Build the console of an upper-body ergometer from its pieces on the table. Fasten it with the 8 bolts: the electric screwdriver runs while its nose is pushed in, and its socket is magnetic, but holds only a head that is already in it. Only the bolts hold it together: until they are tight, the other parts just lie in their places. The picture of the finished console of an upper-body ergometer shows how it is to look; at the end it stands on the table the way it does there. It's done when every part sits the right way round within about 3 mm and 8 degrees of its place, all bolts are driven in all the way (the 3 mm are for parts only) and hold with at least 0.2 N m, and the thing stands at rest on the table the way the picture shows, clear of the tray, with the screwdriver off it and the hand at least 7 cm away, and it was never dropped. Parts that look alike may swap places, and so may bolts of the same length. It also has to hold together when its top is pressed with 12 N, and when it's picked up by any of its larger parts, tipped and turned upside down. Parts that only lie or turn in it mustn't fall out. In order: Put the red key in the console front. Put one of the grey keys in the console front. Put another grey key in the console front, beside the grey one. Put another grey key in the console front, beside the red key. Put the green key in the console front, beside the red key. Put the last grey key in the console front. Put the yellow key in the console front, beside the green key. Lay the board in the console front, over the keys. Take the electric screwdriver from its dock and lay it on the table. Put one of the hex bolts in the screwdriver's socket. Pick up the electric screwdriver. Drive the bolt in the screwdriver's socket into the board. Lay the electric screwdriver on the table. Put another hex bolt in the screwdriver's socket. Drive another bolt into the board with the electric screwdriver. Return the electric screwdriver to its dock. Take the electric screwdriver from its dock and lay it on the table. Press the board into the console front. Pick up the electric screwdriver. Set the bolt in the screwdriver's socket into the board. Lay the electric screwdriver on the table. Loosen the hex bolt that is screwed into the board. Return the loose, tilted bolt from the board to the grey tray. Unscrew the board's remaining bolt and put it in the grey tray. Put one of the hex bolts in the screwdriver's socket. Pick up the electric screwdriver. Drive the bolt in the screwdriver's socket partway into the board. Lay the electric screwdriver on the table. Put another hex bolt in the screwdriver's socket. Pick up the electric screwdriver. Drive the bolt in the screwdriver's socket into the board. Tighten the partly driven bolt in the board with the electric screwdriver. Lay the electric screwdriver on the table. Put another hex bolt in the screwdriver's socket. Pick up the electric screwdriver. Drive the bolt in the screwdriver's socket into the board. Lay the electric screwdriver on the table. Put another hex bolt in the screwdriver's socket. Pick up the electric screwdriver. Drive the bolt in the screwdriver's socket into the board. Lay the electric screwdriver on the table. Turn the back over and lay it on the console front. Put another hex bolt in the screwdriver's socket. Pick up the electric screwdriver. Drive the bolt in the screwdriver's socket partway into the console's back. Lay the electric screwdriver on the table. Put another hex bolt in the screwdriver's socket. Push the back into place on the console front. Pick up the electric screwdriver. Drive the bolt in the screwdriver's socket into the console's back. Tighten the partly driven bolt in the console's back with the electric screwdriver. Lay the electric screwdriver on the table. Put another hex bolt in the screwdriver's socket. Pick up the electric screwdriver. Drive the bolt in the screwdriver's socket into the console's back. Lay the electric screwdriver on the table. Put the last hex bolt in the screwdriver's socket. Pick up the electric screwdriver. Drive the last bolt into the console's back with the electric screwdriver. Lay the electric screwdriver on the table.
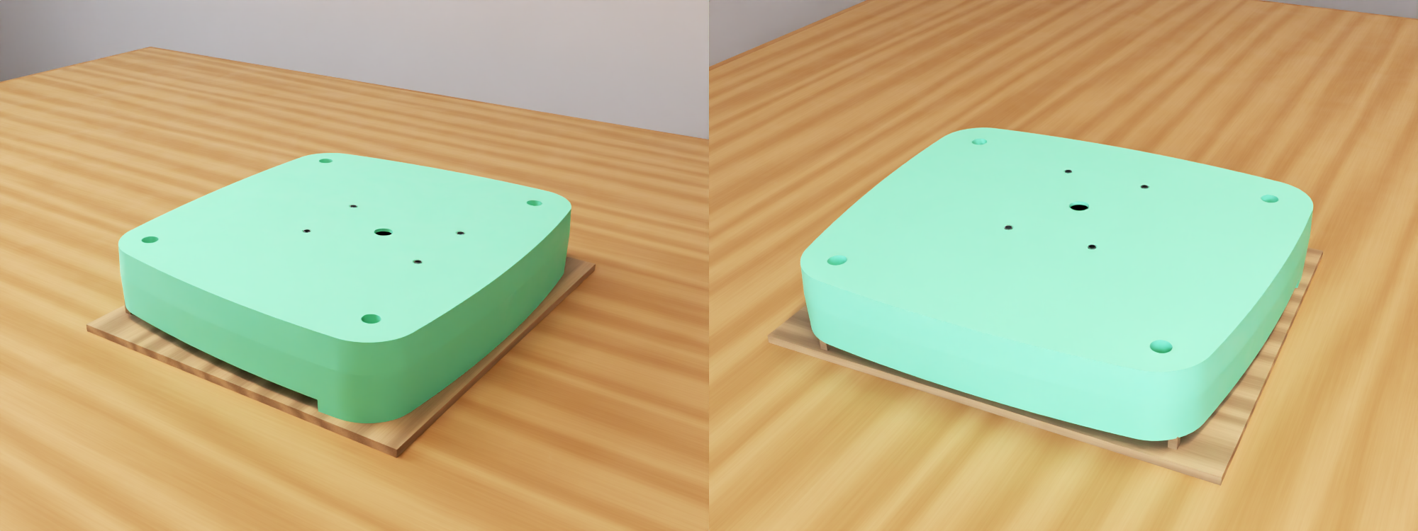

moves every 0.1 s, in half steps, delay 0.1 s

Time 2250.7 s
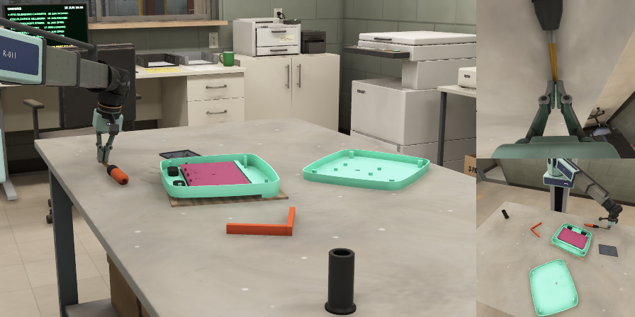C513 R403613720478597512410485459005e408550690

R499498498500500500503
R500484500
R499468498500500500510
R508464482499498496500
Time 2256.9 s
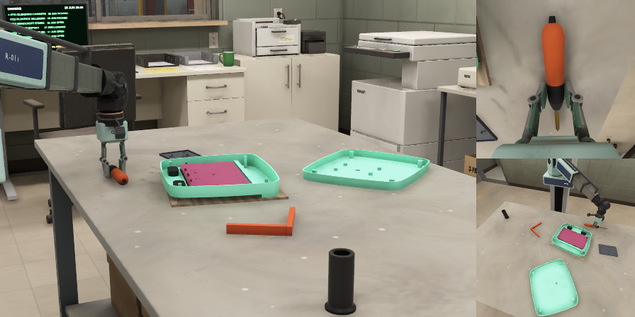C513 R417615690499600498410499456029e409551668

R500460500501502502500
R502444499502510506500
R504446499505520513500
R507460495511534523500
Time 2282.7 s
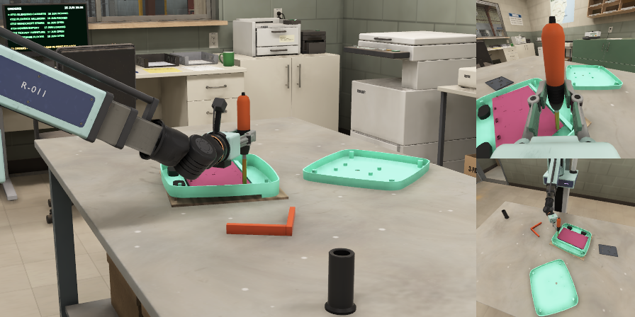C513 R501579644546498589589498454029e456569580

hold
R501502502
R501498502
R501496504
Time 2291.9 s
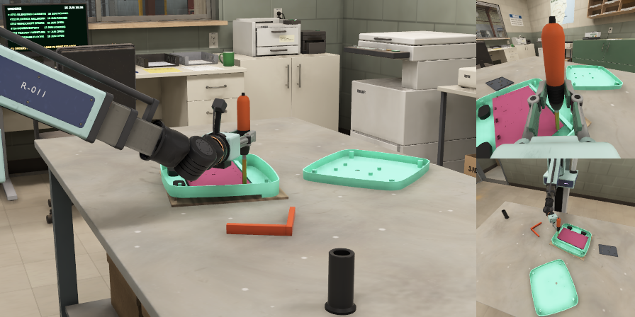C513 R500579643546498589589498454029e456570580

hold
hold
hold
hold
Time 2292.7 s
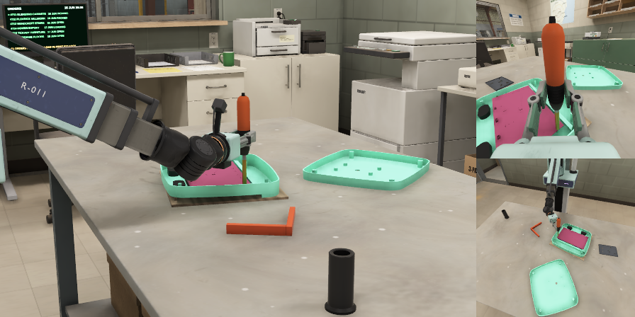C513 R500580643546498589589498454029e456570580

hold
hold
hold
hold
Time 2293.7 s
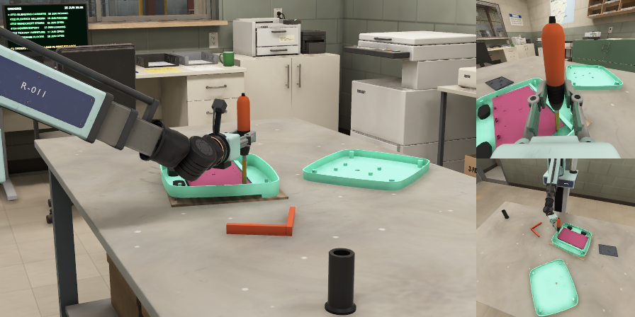C513 R500580643546498589589498454029e456570580

hold
hold
R501506502
hold
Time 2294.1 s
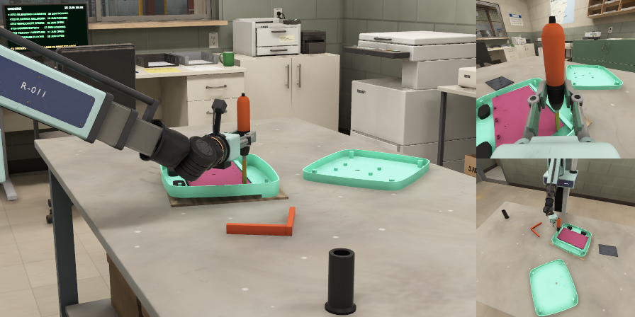C513 R500580643546498589589498454029e456570580

hold
R501506502
hold
R501508502
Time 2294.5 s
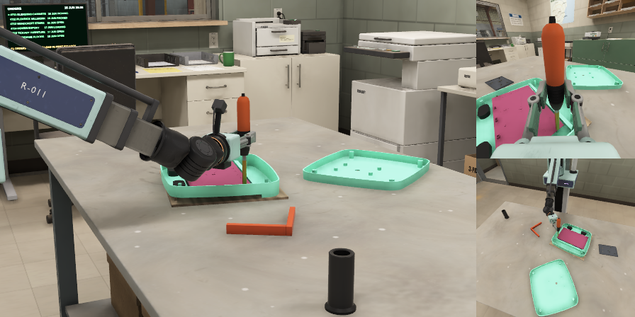C513 R500580643546498589589498454029e456570580

hold
R501506502
hold
hold
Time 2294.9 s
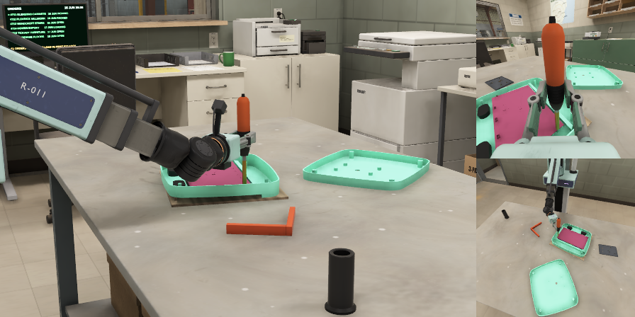C513 R500580643546498589589498454029e456570580

R501506502
hold
R501508502
hold
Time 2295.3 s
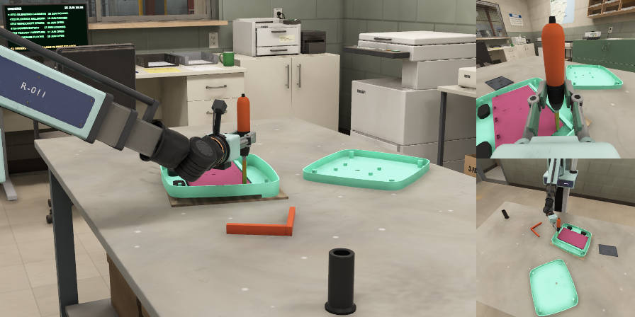C513 R500580643546498589589498454029e456570580

hold
hold
R501506502
hold
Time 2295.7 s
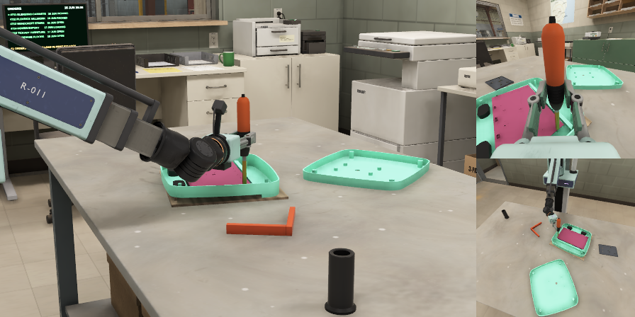C513 R500580643546498589589498454029e456570580

hold
hold
hold
hold
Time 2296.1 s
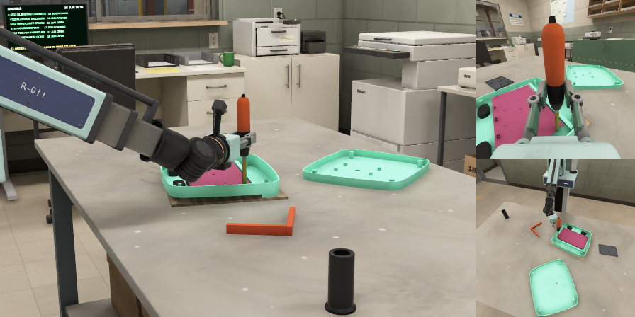C513 R500580643546498589589498454029e456570580

hold
hold
R501504502
R500502500
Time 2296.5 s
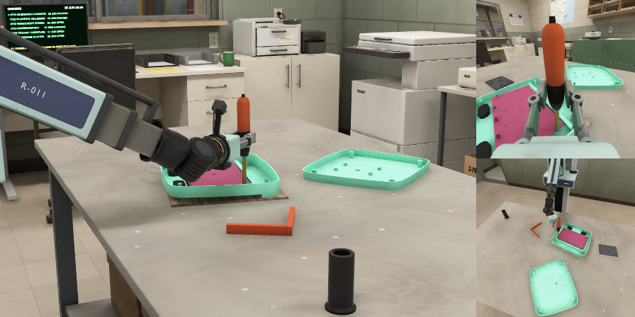C513 R500580643546498589589498454029e456570580

R500500500
R500500500
hold
hold
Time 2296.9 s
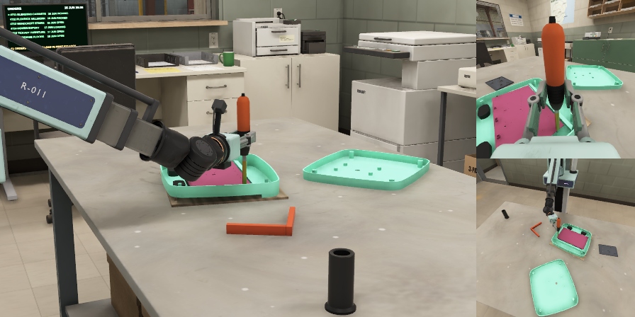C513 R500580643546498589589498454029e456570580

hold
hold
hold
hold
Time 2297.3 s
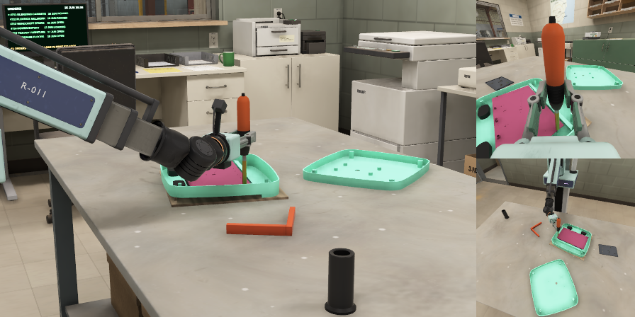C513 R500580643546498589589498454029e456570580

hold
hold
R500502500
R500500500
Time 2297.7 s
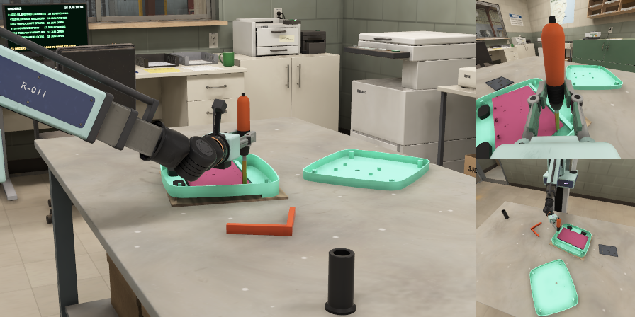C513 R500580643546498589589498454029e456570580

hold
hold
hold
hold
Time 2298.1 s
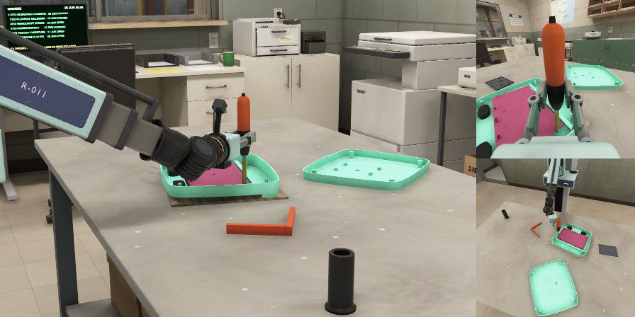C513 R501580643546498589589498454029e456570580

hold
hold
hold
hold
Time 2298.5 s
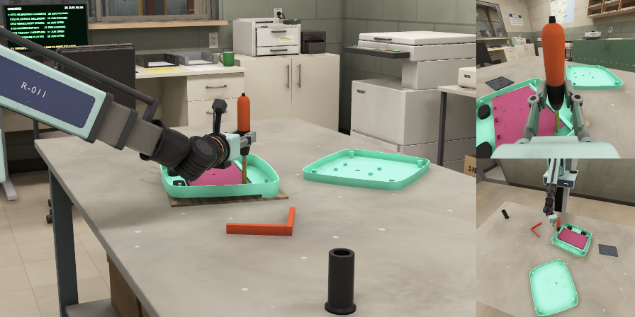C513 R501580643546498589589498454029e456570580

hold
hold
hold
hold
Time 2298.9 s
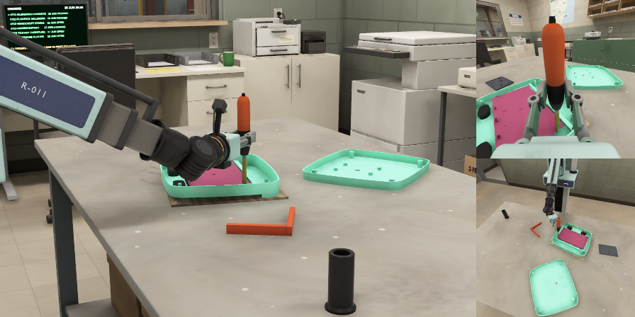C513 R501580643546498589589498454029e456570580

hold
hold
hold
hold
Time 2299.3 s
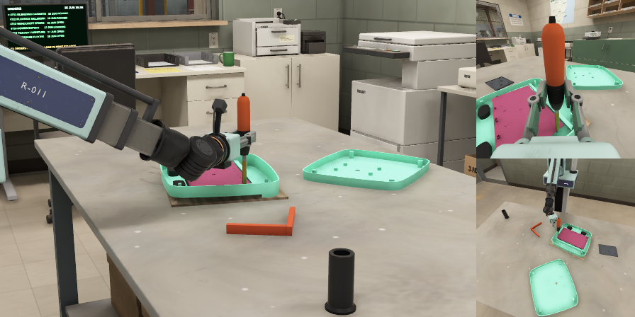C513 R501580643546498589589498454029e456570580

hold
hold
hold
hold
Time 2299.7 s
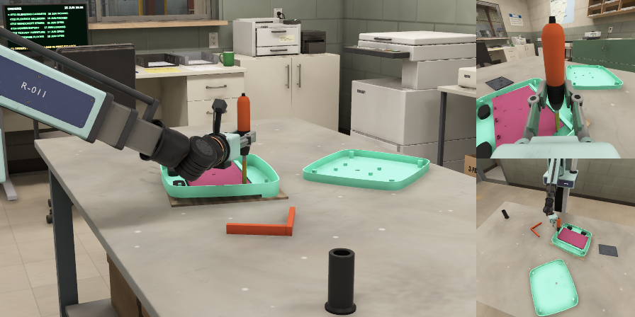C513 R501580643546498589589498454029e456570580

hold
hold
hold
hold
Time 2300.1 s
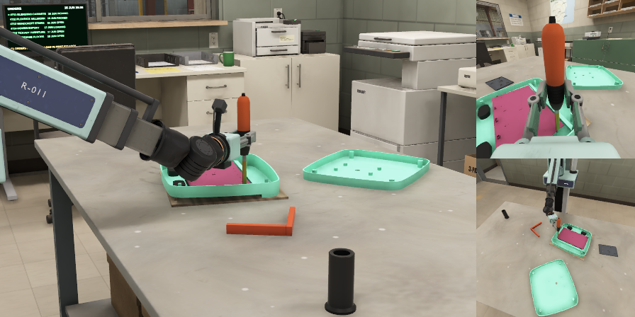C513 R501580643546498589589498454029e456570580

hold
hold
hold
hold
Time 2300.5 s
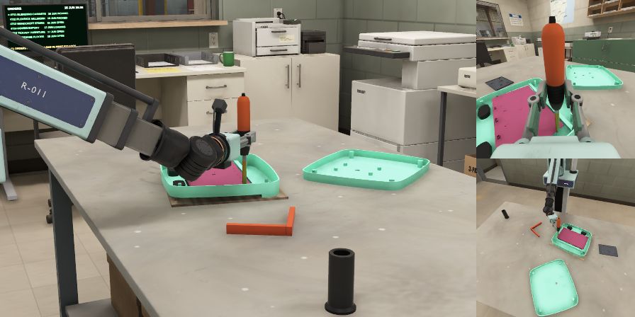C513 R501580643546498589589498454029e456570580

hold
hold
hold
hold
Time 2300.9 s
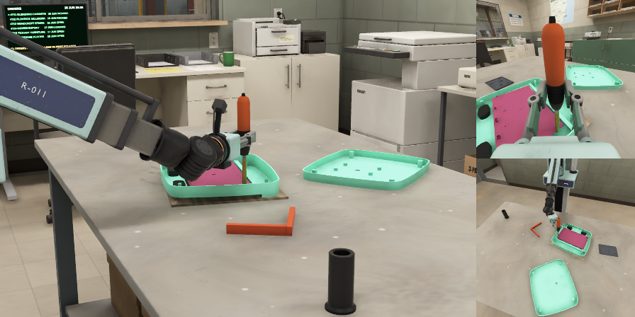C513 R501580643546498589589498454029e456570580

hold
hold
hold
hold
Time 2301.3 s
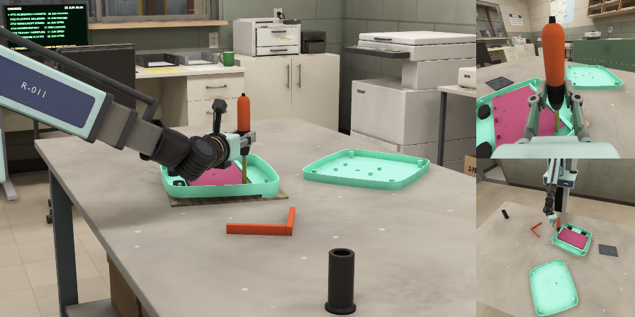C513 R501580643546498589589498454029e456570580

hold
hold
hold
hold
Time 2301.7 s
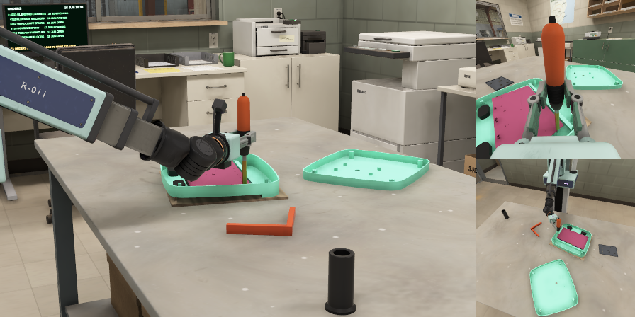C513 R501580643546498589589498454029e456570580

hold
hold
hold
hold
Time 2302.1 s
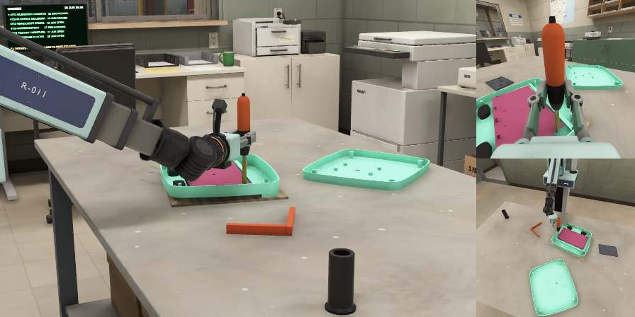C513 R501580643546498589589498454029e456570580

hold
hold
hold
hold
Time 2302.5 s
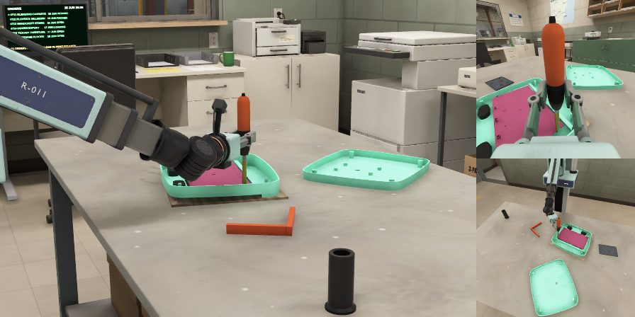C513 R501580643546498589589498454029e456570580

hold
hold
hold
hold
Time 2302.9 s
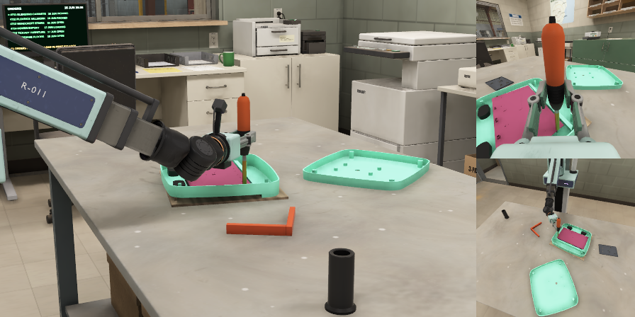C513 R501580643546498589589498454029e456570580

hold
hold
R498488501
R499460503
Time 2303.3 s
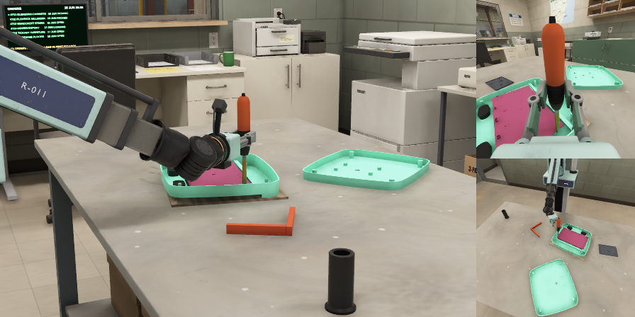C513 R501580643546498589589498454029e456570580

R499436503500500500500
R500430500
R496442506497496493500
R483452522491488482500
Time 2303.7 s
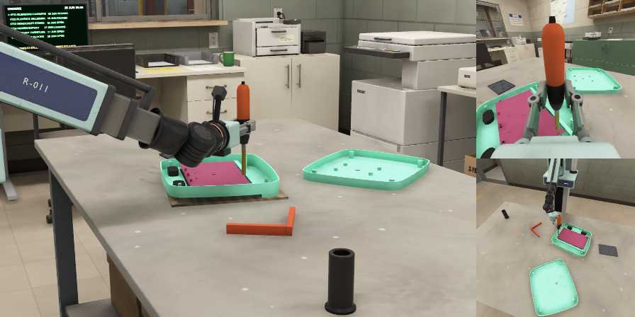C513 R500572644546499589589498454029e455562580

R468460538483480468500
R454470552477474457500
R446480560474468450500
R440488562473466446500
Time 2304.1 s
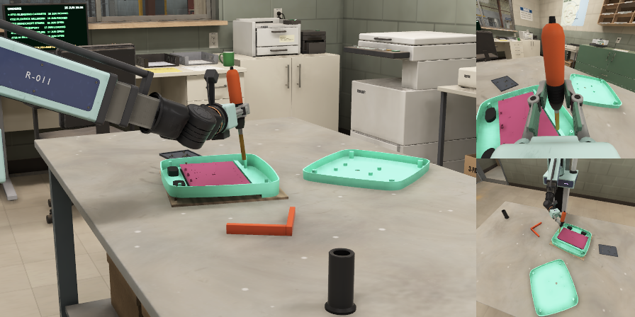C513 R497565648539500592591484462029e456555582

R442490561473464446500
R441492557473464446500
R444494554473464446500
R444498550473464446500
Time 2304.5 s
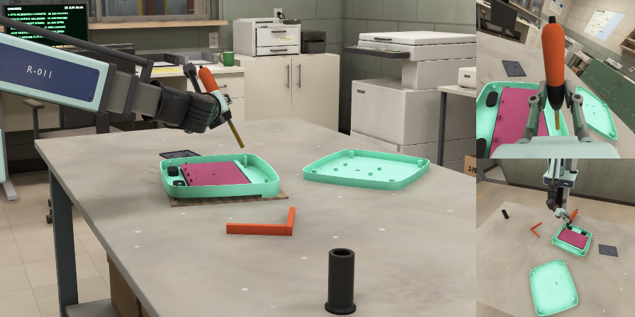C513 R485563660518507598584447488029e456551589

R447502546474464446500
R448508542474464446500
R450512541475462447500
R453514538475462447500
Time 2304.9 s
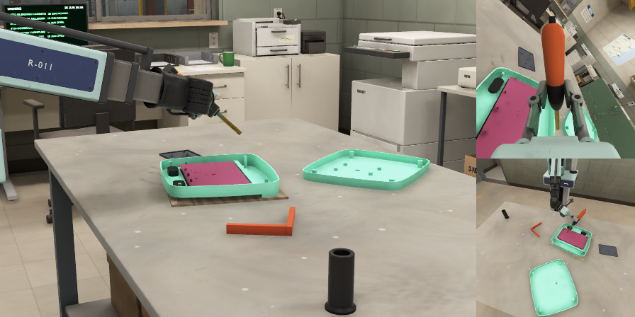C513 R475565668502520598562423515029e456545597

R456518535475462447500
R460520529475460447500
R462524523473460448500
R465528520474460450500
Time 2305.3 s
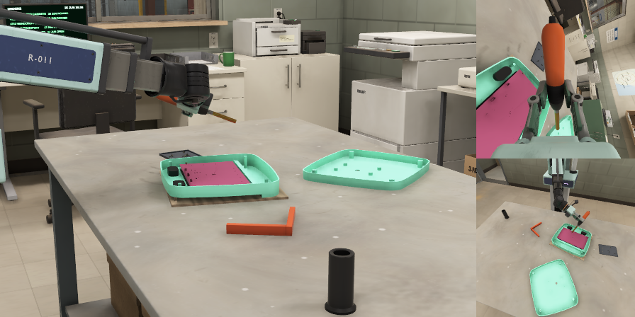C513 R466569674489536592528412538029e455540605

R466530518474460450500
R471532514474458450500
R477530511474458450500
R480528508475456452500
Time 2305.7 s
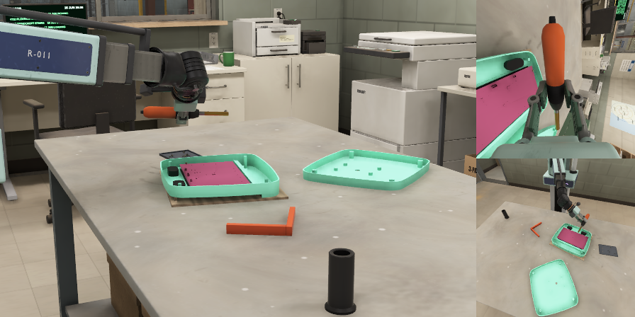C513 R460575677482555582490416554029e454537613

R483530507473456453500
R488530503471456453500
R492530501472456455500
R497530497470456456500
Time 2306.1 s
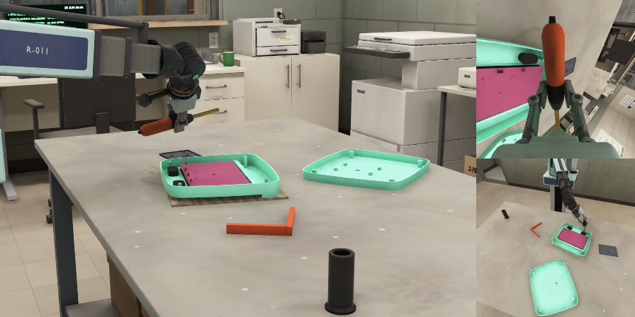C513 R458581677481572566452434558029e452533622

R499532496470456456500
R502532495468456457500
R504528494467454459500
R510526492465454460500
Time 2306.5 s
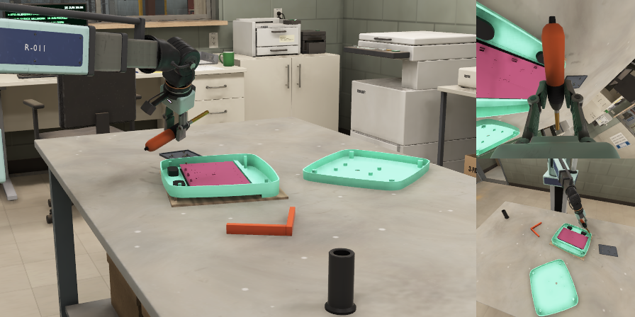C513 R458587676487587548423461550029e449532631

R512522491465454460500
R513520490463456461500
R514516492463456461500
R519514493461456461500
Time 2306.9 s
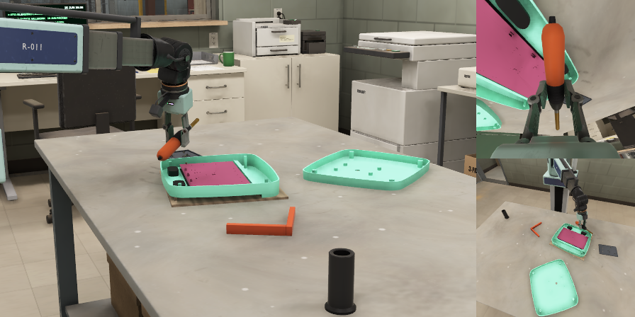C513 R460592674499596526405491531029e445531640

R521510494460456464500
R521508494458456465500
R522504496456458465500
R521500498455458466500
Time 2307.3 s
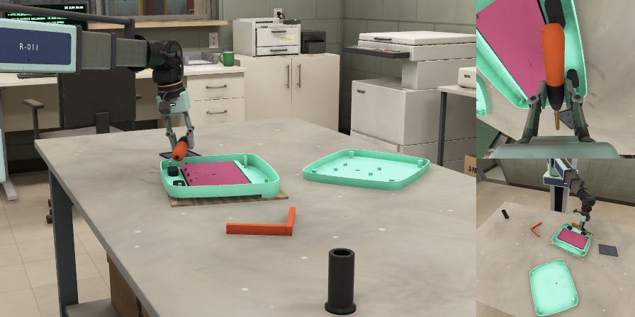C513 R465594673517598506402517504029e440533650

R522494502455460466500
R519490505453460467500
R518486508452462465500
R518482512450462466500
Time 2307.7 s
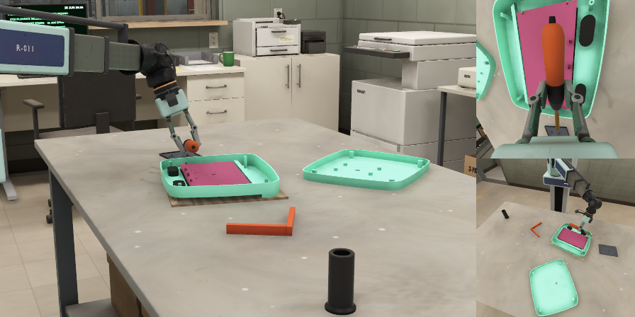C513 R469593673538591487410534473029e434536659

R515476516450464466500
R512472519448466467500
R507468523448468467500
R505464528448470467500
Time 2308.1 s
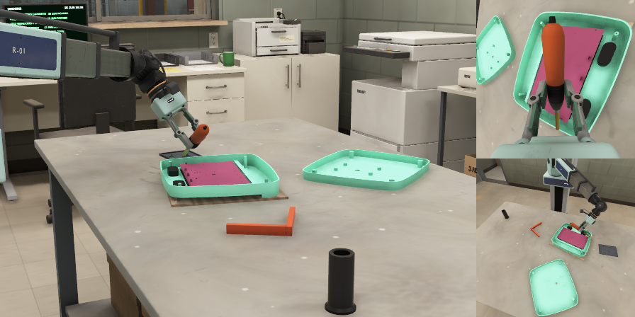C513 R472589675560575473427538443029e426542669

R500458534448470465500
R494454539445472464500
R486452546445474464500
R477448552446478461500
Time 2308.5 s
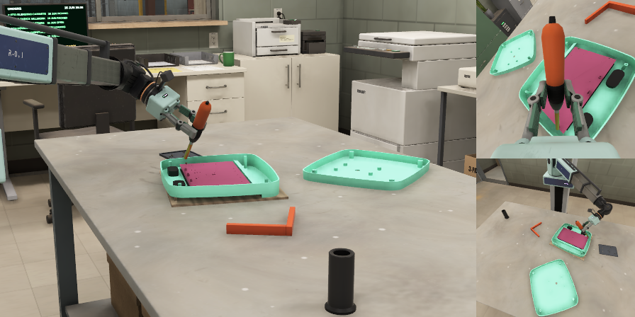C513 R473582681579550465447529420029e417548678

R470446555446480461500
R462446562447480458500
R463456559451484463500
R470480548463488471500
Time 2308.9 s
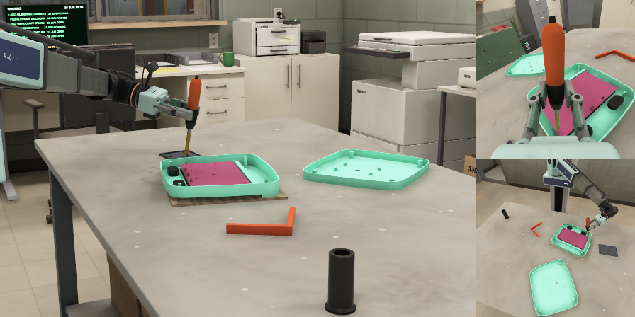C513 R470574689591523465461513409029e407556687

R480506531475492480500
R491528514
R498530505
R500522500
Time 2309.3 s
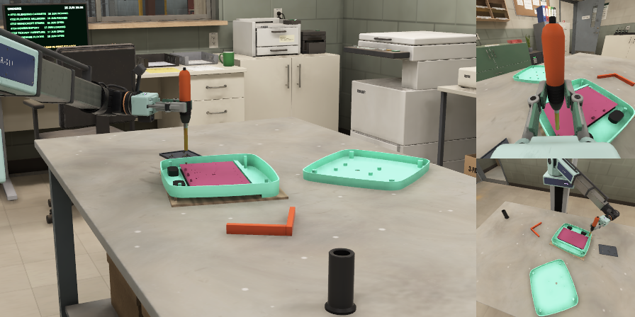C513 R465570697595500469469499405029e402565691

hold
R500500500500500500500
hold
hold
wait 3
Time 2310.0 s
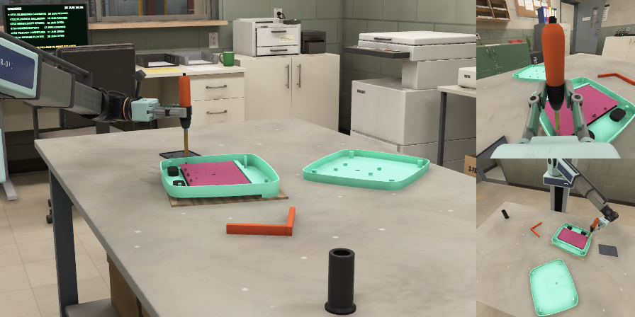C513 R465574697595499470470498405029e402568691

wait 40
R499502498
R497508499
R497512499
R498514501
R500512500
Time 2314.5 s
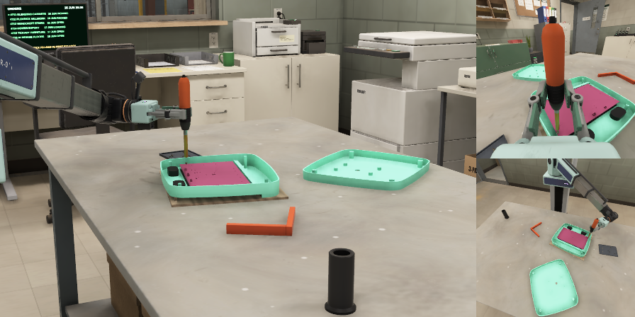C513 R464575697595499470470499405029e402569691

R500512500
R500510500
hold
hold
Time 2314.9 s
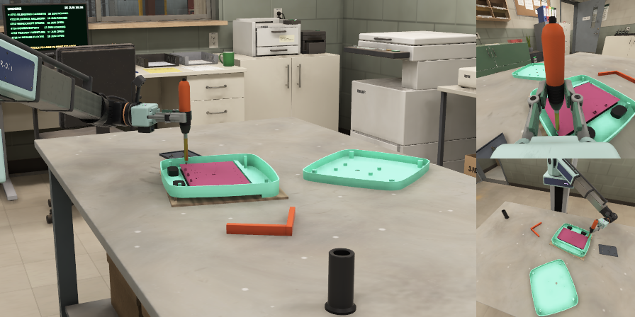C513 R464578697595499470470499405029e402571691

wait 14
R499500498
R499502498
R500504500
R500504500
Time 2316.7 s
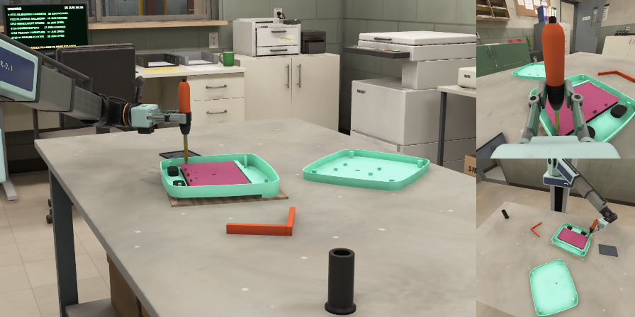C513 R464578697595499470470498405029e402571691

R500504500
R501504497
R502504499
R500504500
